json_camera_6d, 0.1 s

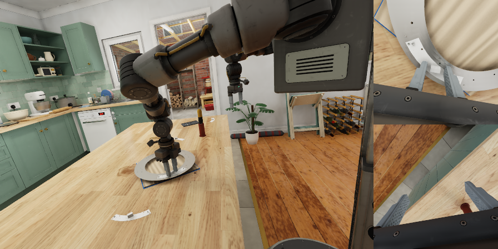R 313 -129 1132, 15 95 27, -66 30 -69, 110. L -66 207 800, 15 95 29, 61 -32 72, 34. Base. Camera 440, -15 -95 -28
{"right": {"position": [0.313, -0.129, 1.132], "rotation": [0.737, 0.077, -0.672, -0.659, 0.303, -0.688], "gripper": 0.110}, "left": {"position": [-0.066, 0.207, 0.800], "rotation": [-0.776, -0.068, 0.627, 0.613, -0.315, 0.724], "gripper": 0.034}, "base": [0.000, 0.000, 0.000]}

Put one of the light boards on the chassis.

{"right": {"position": [0.313, -0.129, 1.132], "rotation": [0.737, 0.077, -0.672, -0.659, 0.303, -0.688], "gripper": 0.110}, "left": {"position": [-0.066, 0.208, 0.799], "rotation": [-0.776, -0.067, 0.627, 0.613, -0.316, 0.724], "gripper": 0.036}, "base": [0.000, 0.000, 0.000]}
